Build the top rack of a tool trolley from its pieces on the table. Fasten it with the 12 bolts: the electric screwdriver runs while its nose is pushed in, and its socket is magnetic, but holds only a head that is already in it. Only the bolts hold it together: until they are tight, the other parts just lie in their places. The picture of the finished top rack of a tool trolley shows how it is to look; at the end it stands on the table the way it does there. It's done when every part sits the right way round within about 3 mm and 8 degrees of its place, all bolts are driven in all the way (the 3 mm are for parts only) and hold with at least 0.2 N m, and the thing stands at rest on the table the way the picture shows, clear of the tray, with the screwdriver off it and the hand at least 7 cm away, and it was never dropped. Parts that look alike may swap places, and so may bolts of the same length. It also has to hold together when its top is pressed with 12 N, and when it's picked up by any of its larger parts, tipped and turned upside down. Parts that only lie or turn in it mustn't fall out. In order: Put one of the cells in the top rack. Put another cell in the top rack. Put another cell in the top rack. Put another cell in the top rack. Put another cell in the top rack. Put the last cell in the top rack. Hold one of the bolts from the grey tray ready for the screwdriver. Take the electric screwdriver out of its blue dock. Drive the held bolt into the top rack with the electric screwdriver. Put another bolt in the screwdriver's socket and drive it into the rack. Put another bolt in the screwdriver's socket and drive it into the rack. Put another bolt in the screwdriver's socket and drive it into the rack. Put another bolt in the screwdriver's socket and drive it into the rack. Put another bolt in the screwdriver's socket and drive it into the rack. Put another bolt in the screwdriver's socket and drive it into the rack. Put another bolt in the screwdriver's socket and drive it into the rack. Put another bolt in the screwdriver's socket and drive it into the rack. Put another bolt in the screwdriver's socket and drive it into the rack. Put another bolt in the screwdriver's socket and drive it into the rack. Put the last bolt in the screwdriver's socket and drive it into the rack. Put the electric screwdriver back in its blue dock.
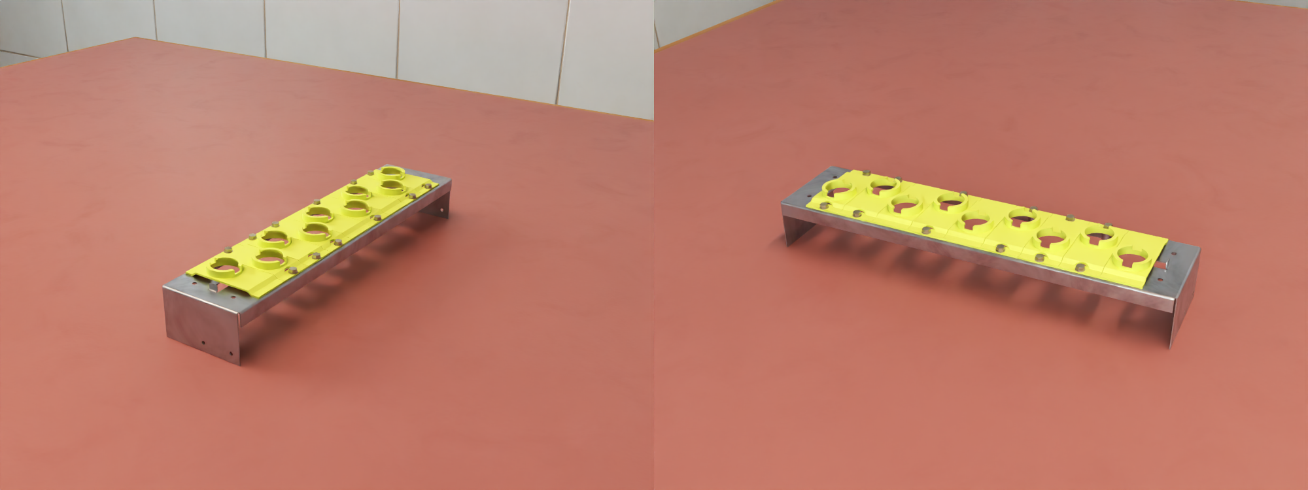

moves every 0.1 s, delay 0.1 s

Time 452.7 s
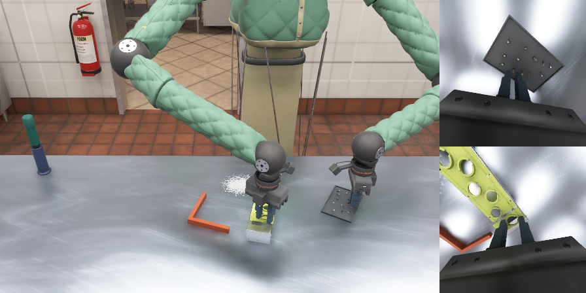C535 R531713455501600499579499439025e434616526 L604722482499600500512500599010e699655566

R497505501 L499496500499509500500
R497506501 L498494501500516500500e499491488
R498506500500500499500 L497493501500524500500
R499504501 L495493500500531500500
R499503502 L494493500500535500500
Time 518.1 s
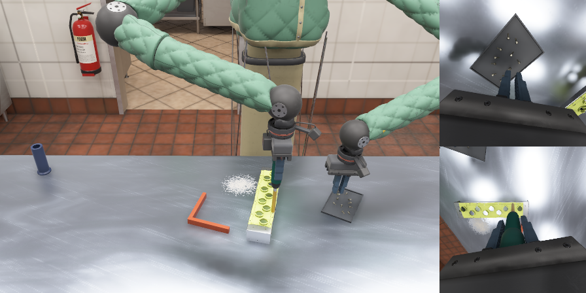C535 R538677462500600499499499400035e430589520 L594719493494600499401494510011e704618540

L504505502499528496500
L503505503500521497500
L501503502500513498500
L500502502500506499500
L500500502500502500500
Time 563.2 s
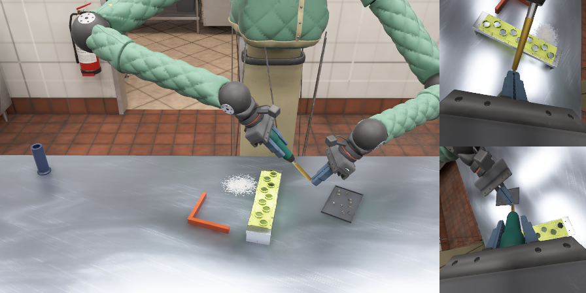C535 R545671481565576498468524408035e402604546 L570700481438578501501500600002e695660569

R504502502
R504502502
R504502501500500499500
hold
R502500502
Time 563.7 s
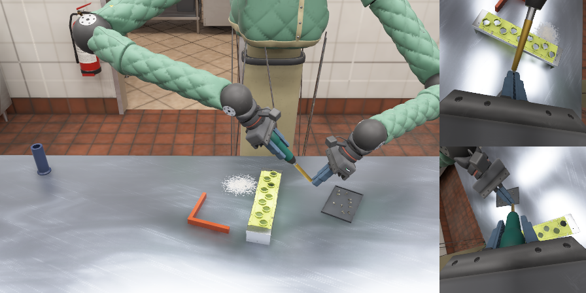C535 R546672481565576498466527410035e403605546 L570700481439579501501500600002e695660569

R501499502498499500500
R500498502493493500500
R500497502485482500500
R501498502477473500500
R502498502472468500500e505504497
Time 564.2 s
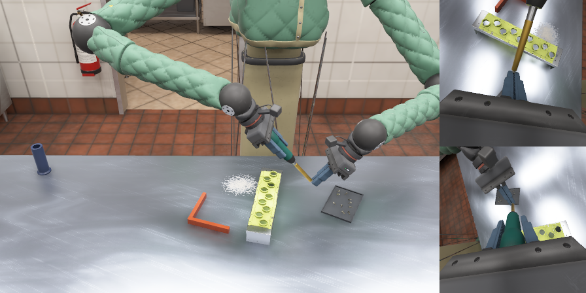C535 R545672482566575498481514403035e403605546 L570700481438579501501500600001e695660569

R501499502471467500500
R500498502474470500500
R500498502481478500500
R499497502490489500500
R499497502
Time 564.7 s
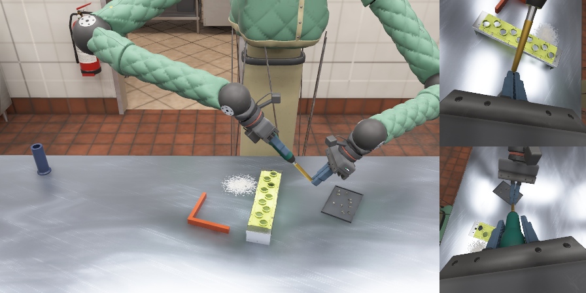C535 R545671482566575498529472409035e402606547 L570700481438578501501500600002e695660569

hold
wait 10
R500497501
hold
hold
hold
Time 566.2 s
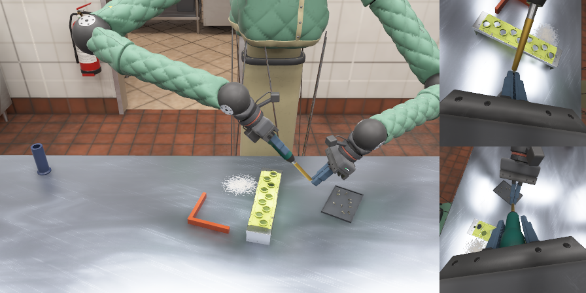C535 R545671482566575498529471409035e402606547 L570700481438578501501500600002e695660569

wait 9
R499497501502502500500
R499497501505506500500
R499497501514517500500
R500497501524528500500e504497495
R501497501530535500500
R501497501531536500500
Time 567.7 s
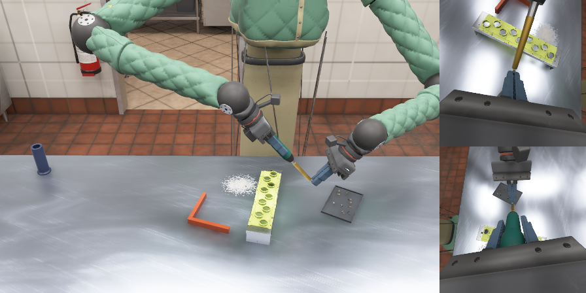C535 R544670482566575498501495400035e402604547 L570700481438578501501500600002e695660569

R502499501525529500500
R503500500516518500500
R504501501508509500500
R505502501
R504502501
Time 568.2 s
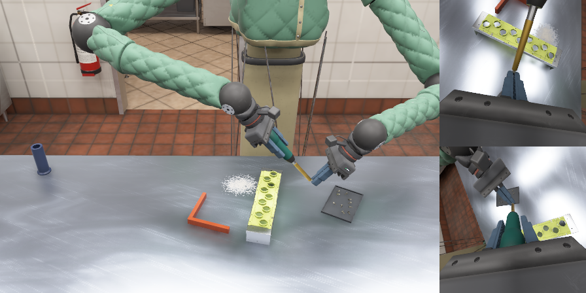C535 R545671482565576498466526410035e403604546 L570700481438578501501500600002e695660569

R504502501
hold
R503500502
R502499502498499499500
R500499502497497499500
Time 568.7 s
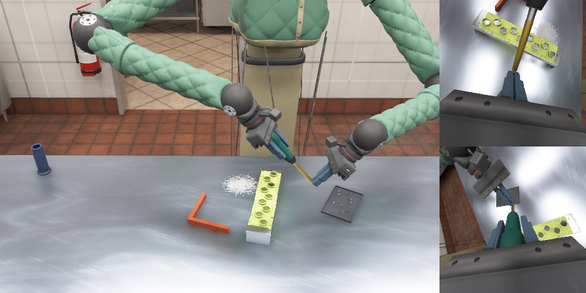C535 R546672482565576498466527410035e403605546 L570700481438579501501500600002e695660569

R500498502490489500500e503501497
R501498502482479500500
R501499502474470500500
R501500502470466500500
R501499502472468500500
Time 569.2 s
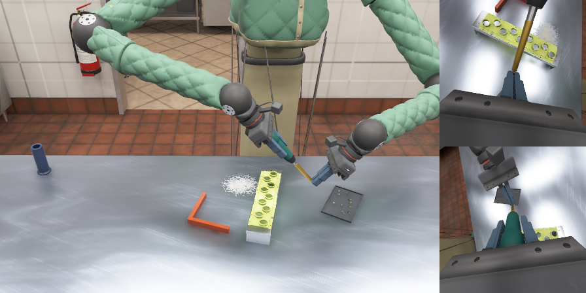C535 R546672482566575498491505401035e403605546 L570700481438579501501500600002e695660569

R501498503476472500500e504503496
R500497503484482500500
R500497502493492500500
hold
R500497501
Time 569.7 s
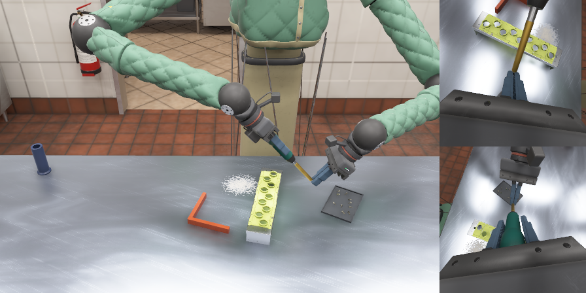C535 R545671482567575498529471409035e402605547 L570700481438578501501500600002e695661569

hold
hold
R500498501
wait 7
R499497501
hold
hold
hold
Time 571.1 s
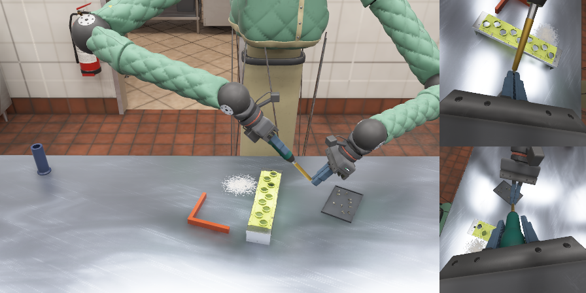C535 R545671482567575498529471409035e402605547 L570700481438578501501500600002e695661569

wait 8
R500498501501501500500
R499497501503504500500
R499497501509510500500
R500496501519522500500
R500497500527532500500
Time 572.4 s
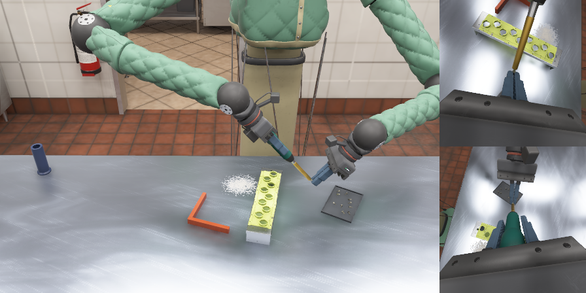C535 R544671482566575498515485402035e402605547 L570700481438578501501500600002e695661569

R501497500532537500500
R501498500529534500500e505498494
R502499501520523500500
R503501501512514500500
R504503501
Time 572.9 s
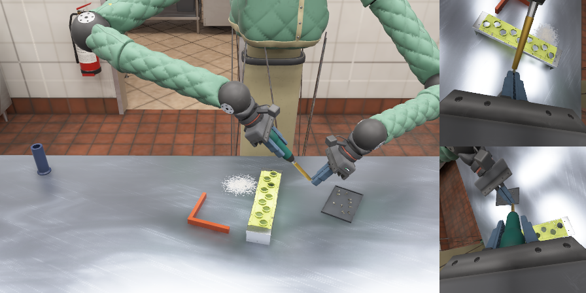C535 R545671482565576498467526409035e402604546 L570700481438578501501500600002e695660569

R504502501
R504502501
hold
R503501502
R502500502
R501499501498499500500
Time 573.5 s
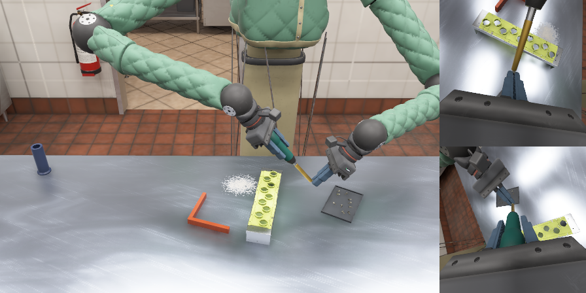C535 R546672481565576498466527410035e403604545 L570700481438579501501500600002e695660569

R500498501494493500500
R501498502485483500500
R501499502477474500500
R501499502471467500500e504505498
R501499502471466500500
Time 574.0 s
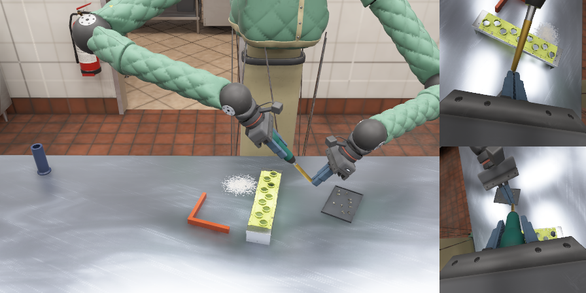C535 R545672481566575497491504400035e403605546 L570700481438579501501500600002e695660569

R500498502474470500500
R500498502481478500500
R499497502489488500500
R499497502
hold
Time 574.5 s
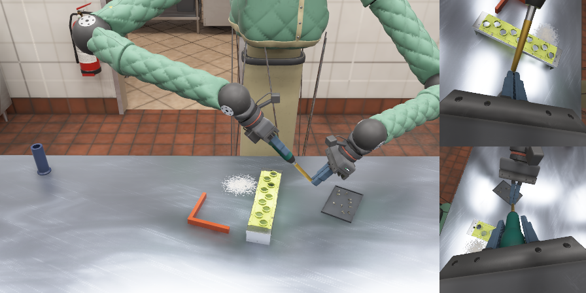C535 R545671482567575498529471409035e402606547 L570700481438578501501500600002e695660569

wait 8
R501497501
hold
R500496502501501500500
R499496502506506500500
R499496502515517500500
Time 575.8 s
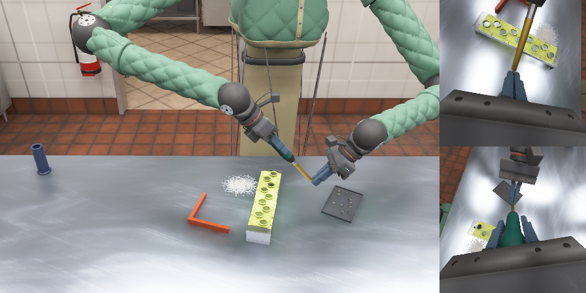C535 R545671482566575498528472408035e402606547 L570700481438578501501500600002e695660569

R500496501524528500500e504496495
R500497501530535500500
R501498500531536500500
R501500500525528500500
R502500500517520500500
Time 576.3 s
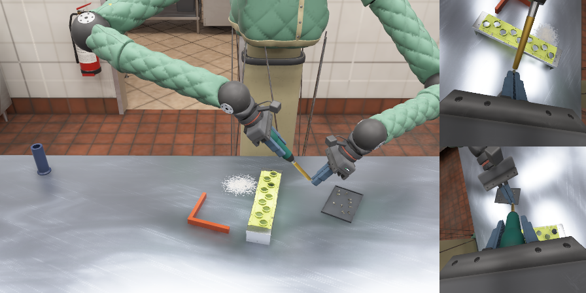C535 R545671482565576498473520406035e402604546 L570700481438578501501500600002e695660569

R503502501
R505502502502503500500
R505502502
R505501502
hold
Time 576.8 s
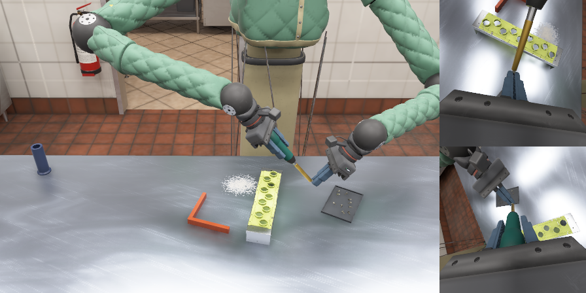C535 R546672482565576498465527410035e403604546 L570700481438579501501500600002e695660569

R502500502499499499500
R501499502
R501498502495494499500
R501497502486484500500e504501496
R501498502478474500500
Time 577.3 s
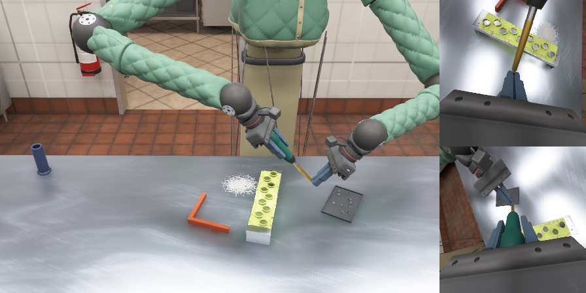C535 R546672482565576497474519405035e403604546 L570700481438579501501500600002e695660569

R501498503472467500500
R501499503471466500500
R501498503473469500500
R500498502479477500500e503502497
R499497502489487500500
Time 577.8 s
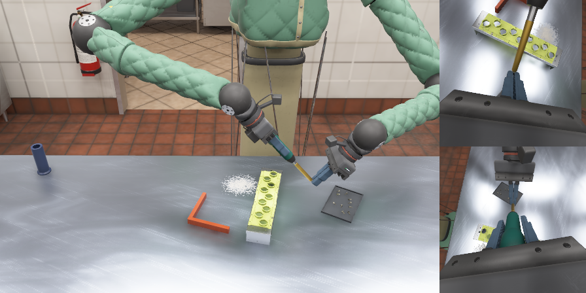C535 R545671482566575498526474407035e402605547 L570700481438578501501500600002e695660569

R499497502496495500500
R500496501
R500497501
hold
hold
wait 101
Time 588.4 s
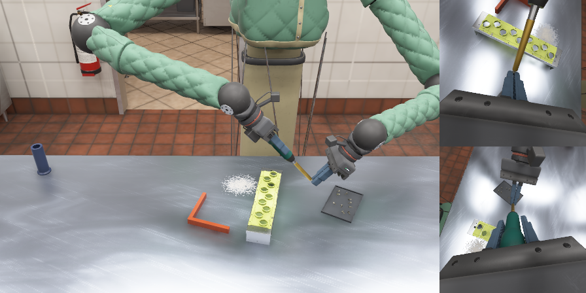C535 R545671482567575498530471409035e402605547 L570700481438578501501500600002e695661569

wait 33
R500498501500501500500
R500497501502502500500
R500497501504504500500
R500497501506507500500
R499497501509510500500
R498495501511513500500
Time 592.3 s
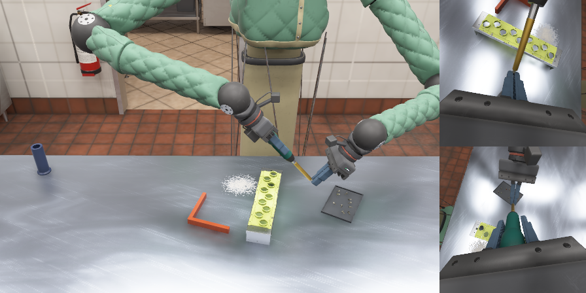C535 R545671482566575498522478405035e402604547 L570700481438578501501500600002e695661569

R498495500512514500500
R498496501513515500500
R498496501513515500500
R497496501513515500500
R497496501513515500500
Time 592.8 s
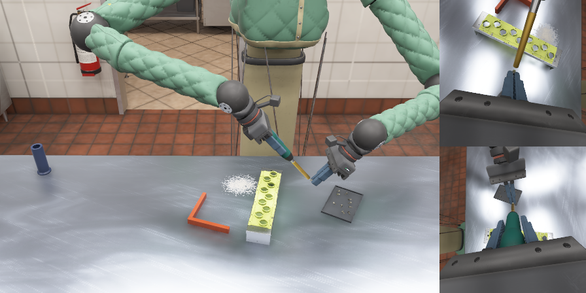C535 R544669482566575498497500400035e401603547 L570700481438578501501500600002e695661569

R497496501514515500500 L500499501
R498496500513515500500
R498496500511513500500
R499496501509511500500
R499497501507508500500e503498496
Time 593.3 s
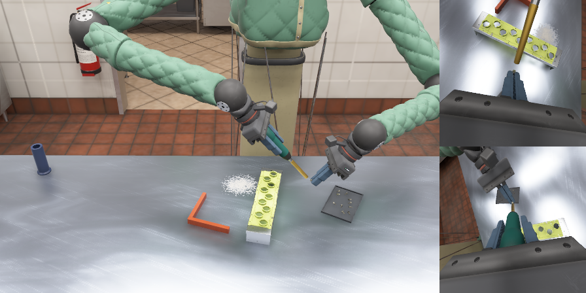C535 R542669482565576498472522407035e400602548 L570700481438578501501500600002e695661569

R500497501504505500500
hold
hold
hold
hold
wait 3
